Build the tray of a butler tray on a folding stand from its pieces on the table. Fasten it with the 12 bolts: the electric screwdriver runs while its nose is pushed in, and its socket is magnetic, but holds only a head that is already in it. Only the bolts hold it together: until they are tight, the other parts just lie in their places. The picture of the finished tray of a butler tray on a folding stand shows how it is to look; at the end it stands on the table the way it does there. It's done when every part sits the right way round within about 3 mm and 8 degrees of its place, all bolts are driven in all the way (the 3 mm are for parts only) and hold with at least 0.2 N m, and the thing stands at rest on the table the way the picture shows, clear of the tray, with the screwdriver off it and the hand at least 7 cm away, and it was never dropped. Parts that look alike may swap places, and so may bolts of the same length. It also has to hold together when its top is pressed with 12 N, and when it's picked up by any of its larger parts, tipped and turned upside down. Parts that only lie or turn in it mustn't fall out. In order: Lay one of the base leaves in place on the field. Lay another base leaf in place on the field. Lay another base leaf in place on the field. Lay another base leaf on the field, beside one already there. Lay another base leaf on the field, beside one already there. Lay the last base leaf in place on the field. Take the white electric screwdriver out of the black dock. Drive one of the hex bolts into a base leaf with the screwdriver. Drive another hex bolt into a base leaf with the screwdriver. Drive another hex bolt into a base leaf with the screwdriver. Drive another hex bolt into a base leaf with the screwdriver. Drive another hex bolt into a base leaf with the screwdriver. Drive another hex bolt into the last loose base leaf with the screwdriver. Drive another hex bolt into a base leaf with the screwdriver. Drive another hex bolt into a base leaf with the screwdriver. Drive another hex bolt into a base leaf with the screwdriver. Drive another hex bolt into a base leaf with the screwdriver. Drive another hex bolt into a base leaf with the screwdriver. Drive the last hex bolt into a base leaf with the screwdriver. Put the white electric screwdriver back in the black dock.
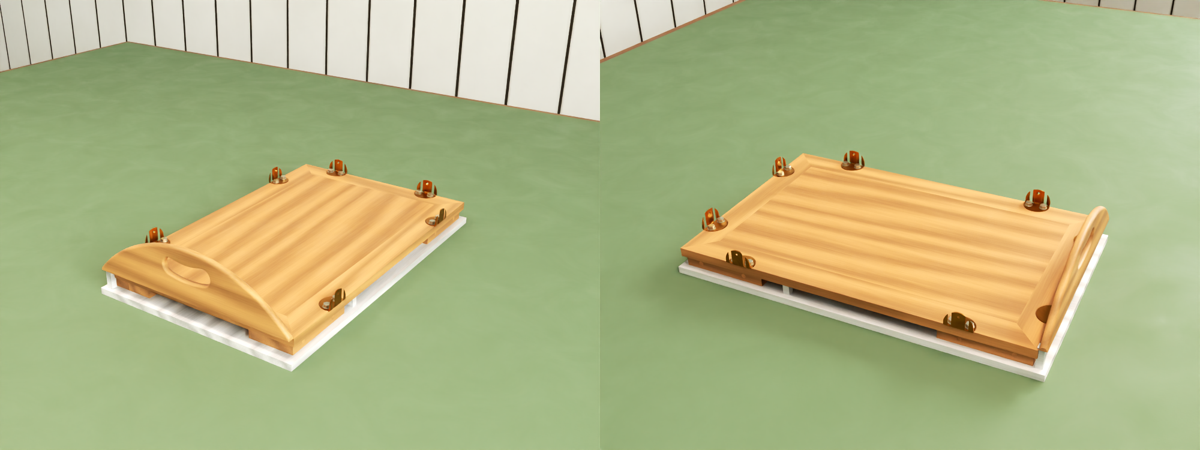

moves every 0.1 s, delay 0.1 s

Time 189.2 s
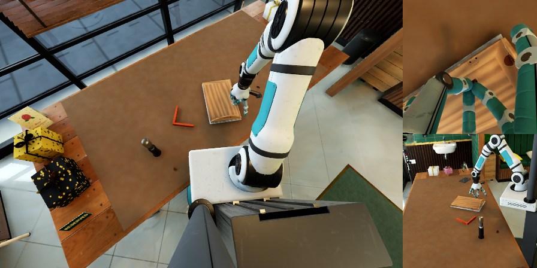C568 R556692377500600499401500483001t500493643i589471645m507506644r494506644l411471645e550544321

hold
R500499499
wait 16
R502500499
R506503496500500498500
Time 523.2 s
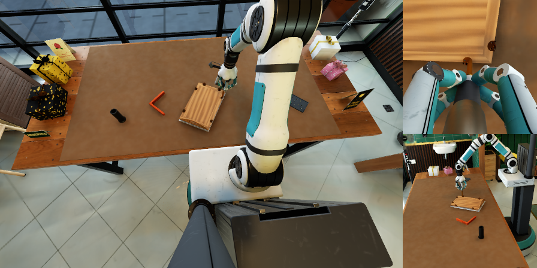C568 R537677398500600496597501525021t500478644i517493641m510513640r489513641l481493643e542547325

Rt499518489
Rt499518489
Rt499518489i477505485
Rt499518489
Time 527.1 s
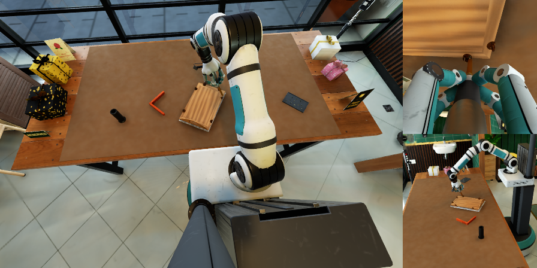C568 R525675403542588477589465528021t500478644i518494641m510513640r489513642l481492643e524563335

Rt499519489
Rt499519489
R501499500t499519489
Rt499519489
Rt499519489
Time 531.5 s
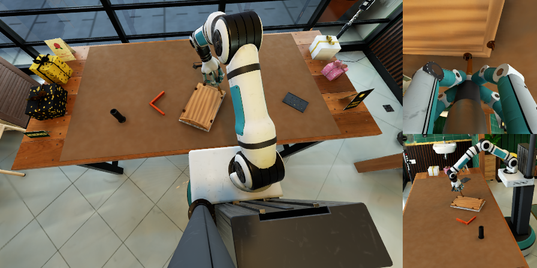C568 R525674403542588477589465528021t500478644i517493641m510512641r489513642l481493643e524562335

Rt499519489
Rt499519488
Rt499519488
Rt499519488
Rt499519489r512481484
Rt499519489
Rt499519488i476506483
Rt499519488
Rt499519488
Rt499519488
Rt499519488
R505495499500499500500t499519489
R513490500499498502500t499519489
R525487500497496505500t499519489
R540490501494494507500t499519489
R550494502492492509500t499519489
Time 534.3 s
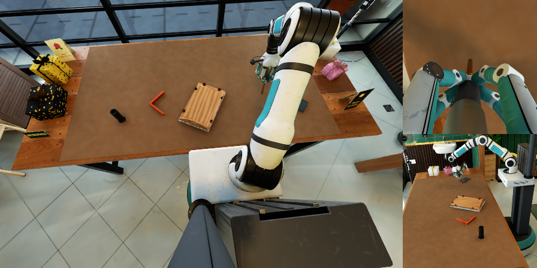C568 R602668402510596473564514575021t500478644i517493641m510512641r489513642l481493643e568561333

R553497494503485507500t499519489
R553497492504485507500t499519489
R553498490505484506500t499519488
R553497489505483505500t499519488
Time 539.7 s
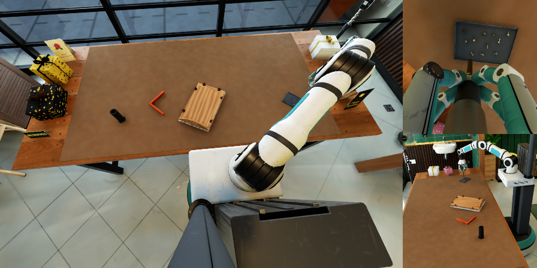C568 R670676394503600497491503600021t500478644i517493641m510512641r489513642l481493643e601580325

R493505494t499519489
R495504497t499519489
R498504499t499519489
R499503499t499519489
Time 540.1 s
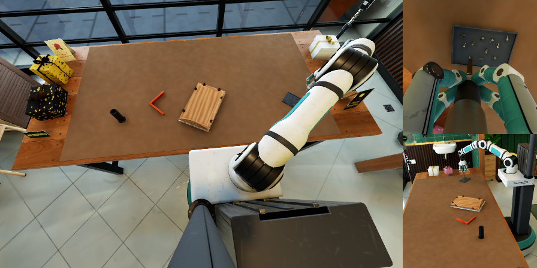C568 R668679393503600497491503600021t500478644i517493641m510512641r489513642l481493643e600579325

R499501498t499519489
Rt499519489
R499499498t499519489
R500499499500498500500t499519489
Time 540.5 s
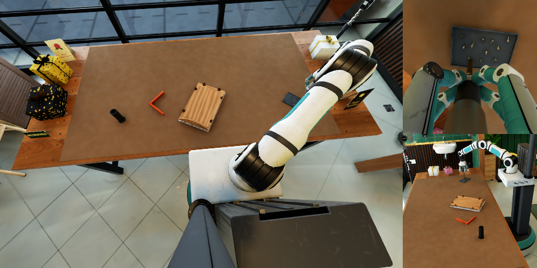C568 R667681392503600497491503600021t500478644i517493641m510512641r489513642l481493643e600579325

R501499498500488500500t499519489
R502498497500476500500t499519489
R503498496500471500500t499519489
R503498496500470500500t499519489
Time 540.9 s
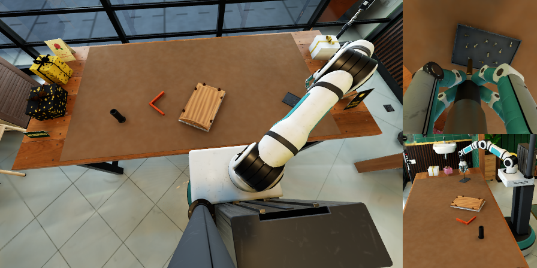C568 R668681392503600498467503594021t500478644i517493641m510512641r489513642l481493643e601579325

R503498496500470500500t499519489
R503498496501470500500t499519489
R503498495501471500500t499519489
R503498495500471500500t499519489
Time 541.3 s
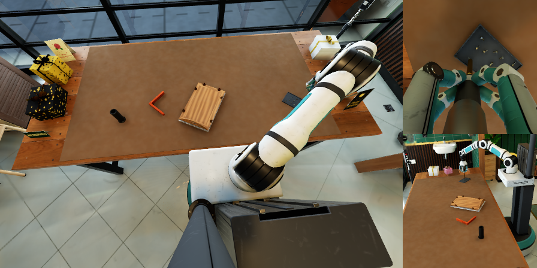C568 R670681391503600500429502570021t500478644i517493641m510512641r489513642l481493643e602578323

R503498496500470499500t499519489
R504498497500470499500t499519489
R504499497500470500500t499519489
R504499496500470500500t499519489
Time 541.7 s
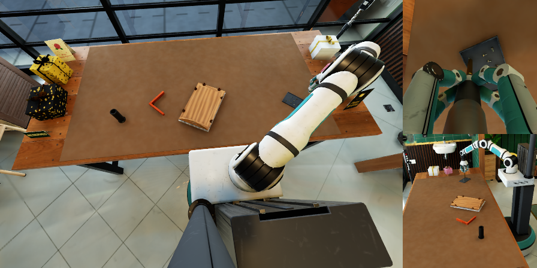C568 R672681389503600502405502532021t500478644i517493641m510512641r489513642l481493643e603579323

R504499496500470500500t499519489
R504499496500471500500t499519489
R504499496500471500500t499519488
R504499496500472500500t499519488
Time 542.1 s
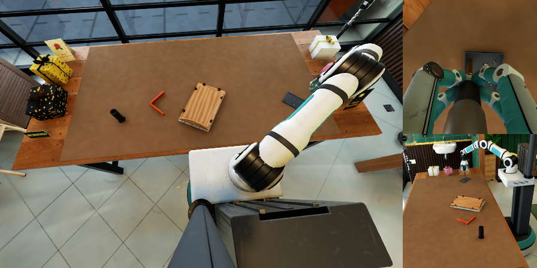C568 R674681388501600503401502488021t500478644i517493641m510512641r489513642l481493643e604580322

R504499498500483500500t499519488
R505498499500494499500
R505498500
R504498499m488482484
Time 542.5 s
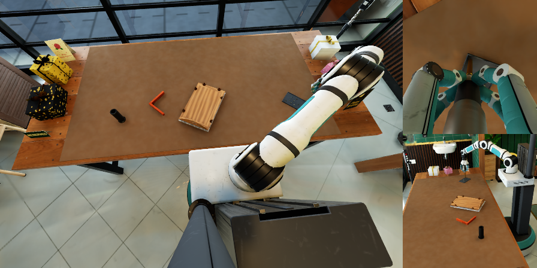C568 R676681388501600503406502466021t500478644i517493641m510512641r489513642l481493643e605582322

hold
Rt499519489
R500497500t499519489
R500495500
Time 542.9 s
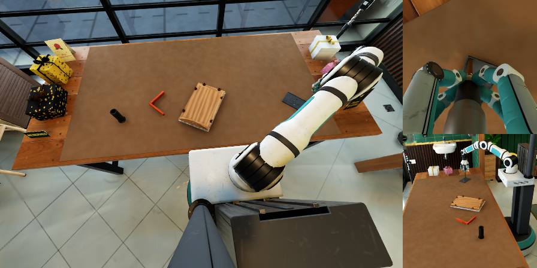C568 R677681388501600503406501467021t500478644i517493641m510512641r489513642l481493643e606582322

R499492499i475506482
R497491500500500499500
R491493504495501494500
R485497509490502488500
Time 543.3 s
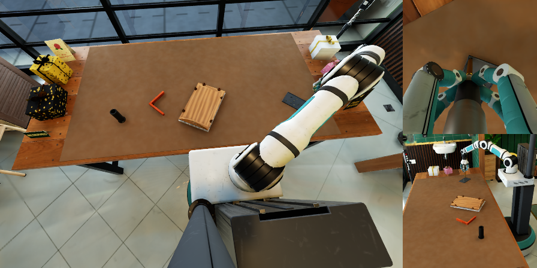C568 R676678389504600500406504467021t500478644i517493641m510512641r489513642l481493643e603580323

R480500513489502485500
R480503512489502484500
R479505509489501482500
R479507508490500481500
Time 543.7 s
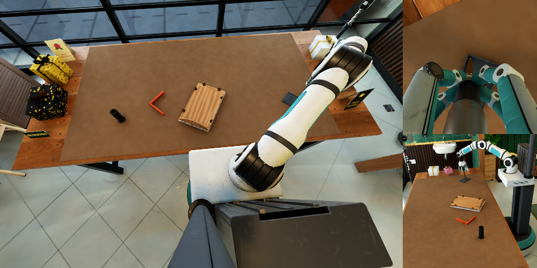C568 R670680392524596484407518468021t500478644i517493641m510512641r489513642l481493643e594579330

R478508507491499479500
R477509505492498479500
R477510502494495479500
R478512498496494479500
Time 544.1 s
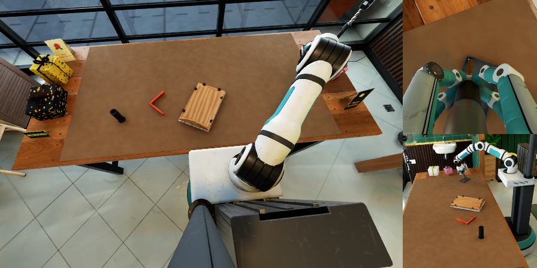C568 R662684395552581474417541462021t500478644i517493641m510512641r489513642l481493643e584578337

R479512494498492480500
R481512491500490481500
R483511488503489483500
R485509486505488486500
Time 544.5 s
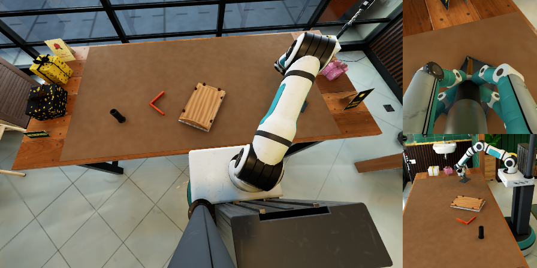C568 R654690392579559483441564451021t500478644i517493641m510512641r489513642l481493643e577577340

R489507484508487489500m487482484
R492505482510487492500
R495502482512488496500
R496501483512489499500l525504483
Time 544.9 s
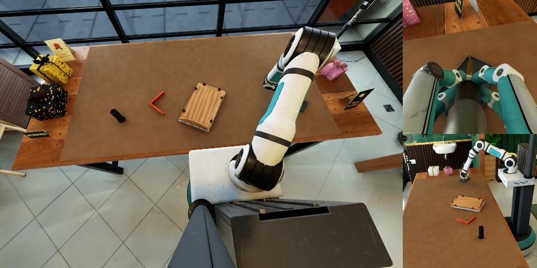C568 R650692387587550504459576450021t500478644i517493641m510512641r489513642l481493643e576571337

R497499489507494500500
hold
hold
R500499500500500501500
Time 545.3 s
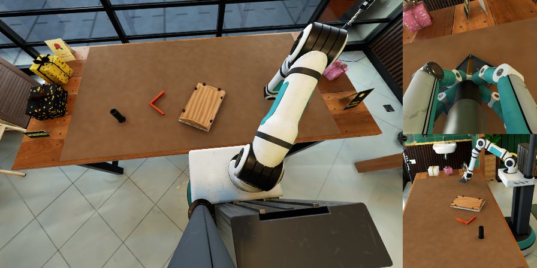C568 R649692384586549515462581454021t500478644i517493641m510512641r489513642l481493643e577569336

Rm488482484
hold
R499498499
hold
hold
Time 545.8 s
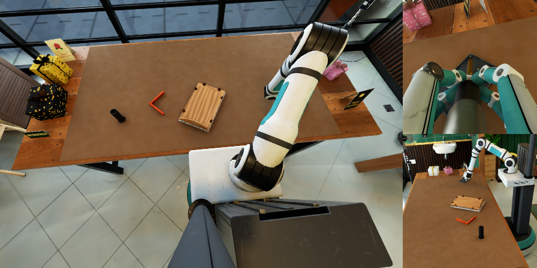C568 R649692384586549515462580454021t500478644i517493641m510512641r489513642l481493643e577569335

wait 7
Rt499519489
Rt499519489
Rt499519489
Rt499519489
Rt499519489
Rt499519489
Rt499519489
Rt499519489
Rt499519489
Rt499519489
Rt499519489
Rt499519489l525504484
Rt499519489
Rt499519489
Rt499519489
Rt499519489
Rt499519489
Rt499519489
Rt499519489
Rt499519489
R502500500t499519489
R504501501501501500500t499519489
R505502501501503499500t499519489
R506502501501503499500t499519489
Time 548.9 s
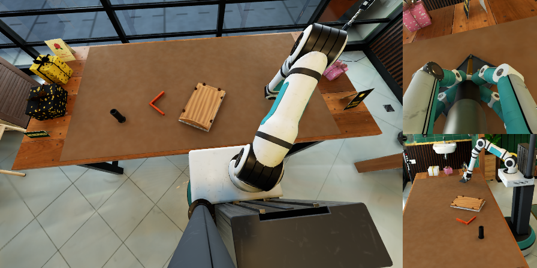C568 R651693384586549513461581456021t500478644i517493641m510512641r489513642l481493643e578571336

R505502501t499519489
R503501500t499519489
R501499500t499519489
Rt499519489
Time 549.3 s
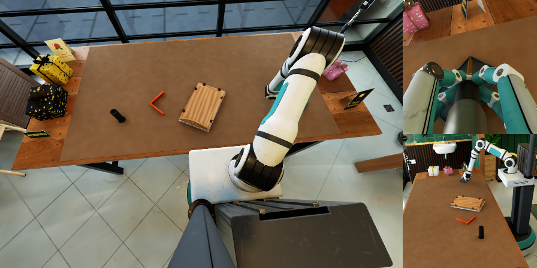C568 R653694385587548513461581456021t500478644i517493641m510512641r489513642l481493643e579573337

R500498499t499519489
Rt499519489
Rt499519489
Rt499519489
Rt499519489
Rt499519489
Rt499519489
Rt499519489
Rt499519489
Rt499519489
Rt499519489
Rt499519489
Rt499519489
Rt499519489
R500499499t499519489r513482485
R501500499t499519489
R501501499t499519489
R501501499t499519489
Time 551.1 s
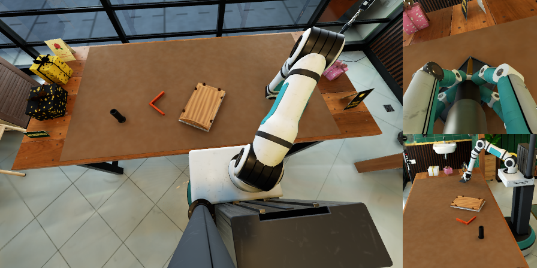C568 R653695385587548513461581456021t500478644i517493641m510512641r489513642l481493643e579573337

R501501499t499519489
R502501499t499519489
R501501499503502501500t499519489
R500501499512507503500t499519489
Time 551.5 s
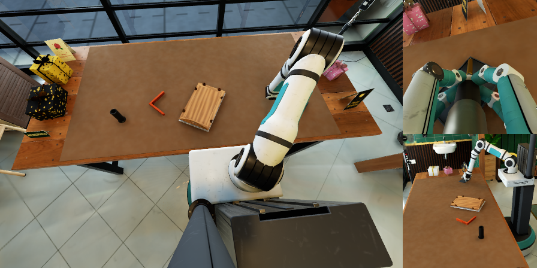C568 R654695385587547513462582457021t500478644i517493641m510512640r490513642l481493643e580574337

R501500499519511504500t499519489
R501500499521512504500t499519489
R500500500521513504500t499519489
R500500500522513504500t499519489
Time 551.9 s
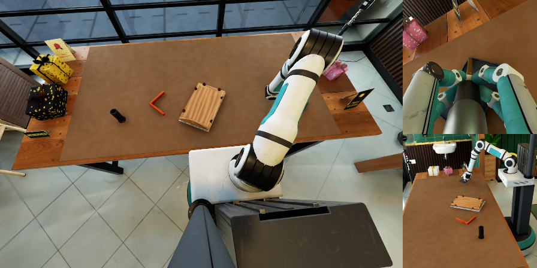C568 R654695385588547512455588488021t500478644i517493641m510512640r490513642l481493643e579575338

R500500500518511503500t499519489
R500499499509506503500t499519489
Rt499519489
R501498498500500502500t499519489
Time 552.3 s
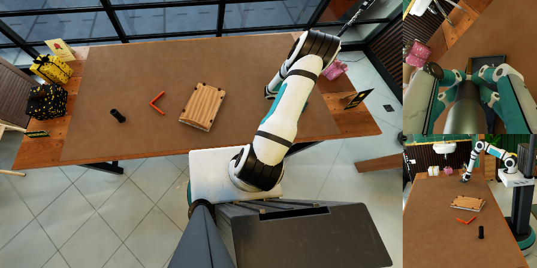C568 R654695385588546511453587512021t500478644i517493641m510512640r489513642l481493643e579575338

R501497499t499519489
R501496499500500501500t499519489
R500496499t499519489r513481484
R498496499t499519489i476506483
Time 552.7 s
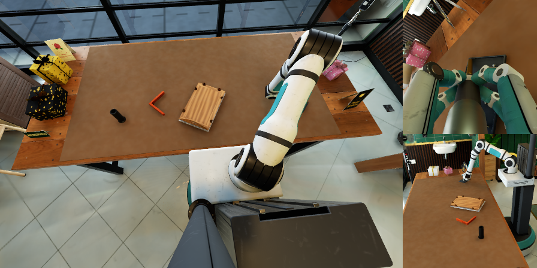C568 R654695385588547511452587512021t500478644i517493641m510512641r490514642l481493643e579574337

R494496499t499519489
R492497498t499519489
R491497498t499519489
R492497499t499519489
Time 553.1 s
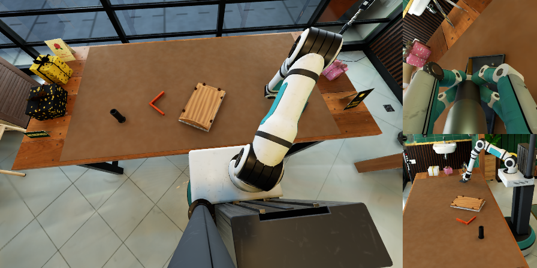C568 R651694385588547511452587512021t500478644i517493641m510512641r490513642l481493643e578573337

R494497500t499519489
Rt499519489
R499498499t499519489
Rt499519489
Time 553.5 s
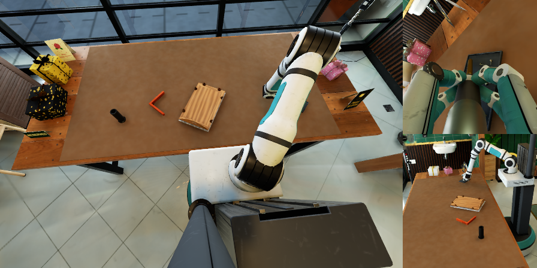C568 R650694385588547511452587512021t500478644i517493641m510512641r490513642l481493643e577572338

Rt499519489
Rt499519489r512481484
Rt499519489
Rt499519489
Rt499519489
Rt499519489i476507483
Rt499519489
Rt499519489
Rt499518489
Rt499518489
Rt499518489
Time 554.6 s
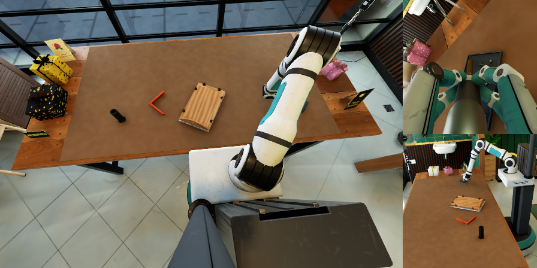C568 R650694385588547511452587512021t500478644i517493641m510512641r489513642l481493643e577572338

Rt499519489
Rt499519489
Rt499518489
Rt499518489
Rt499518489
Rt499519489
Rt499519489
Rt499518489
Rt499518489
Rt499518489
Rt499519489i476506483
Rt499519489
Rt499518489
Rt499518489
Rt499518489
Rt499519489
Rt499519489
Rt499518489
Rt499518489
Rt499518489
Rt499519489
Rt499519489
Rt499518489
Rt499518489
Rt499518489
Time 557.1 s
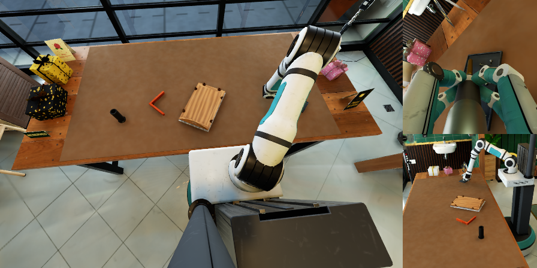C568 R650694385588547511452587512021t500478644i517493641m510512641r489513642l481493643e577572338

Rt499518489
Rt499518489
Rt499518489
Rt499518489
R499495499t499518489
R499487498501500500500t499518489
R495478499503501500500t499518489
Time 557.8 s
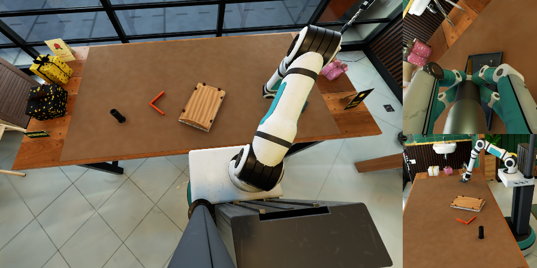C568 R650691385588547511452587513021t500478644i517493641m510512641r489513642l481493643e576570336

R483471501504502501500t499518489
R469469505506504502500t499518489
R459476509507506504500t499518489
R455484510507507506500t499518489
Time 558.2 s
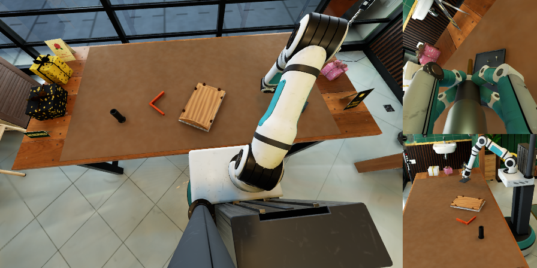C568 R638680387587548511450584523021t500478644i517493641m510512641r489513642l481493643e568561334

R454489510507508507500t499518489
R453490510507508508500t499518489
R453491511508508508500t499518489
R453491512508508509500t499518489
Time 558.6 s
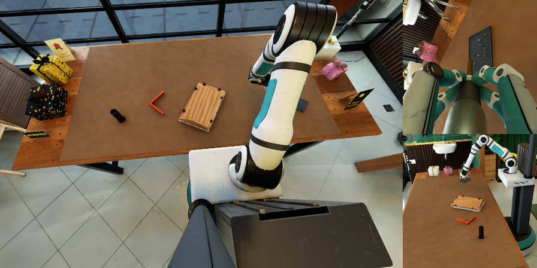C568 R618676392582556507445575538021t500478644i517493641m510512641r489513642l481493643e557556332

R454492514508509509500t499518489
R455492514508509510500t499518489
R456491512508509511500t499518489
R457490509508510511500t499518489
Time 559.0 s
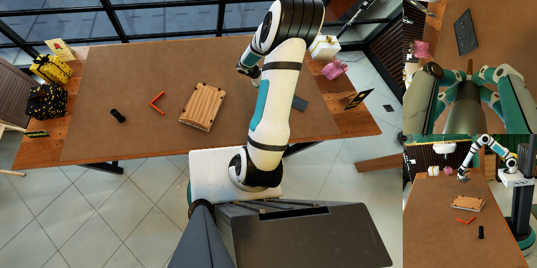C568 R598673397574567504442561553021t500478644i517493641m510512641r489513642l481493643e548552330

R457491507508511512500t499518489
R457490507508511513500t499518489
R459490507507511513500t499518489
R461491508507511513500t499518489
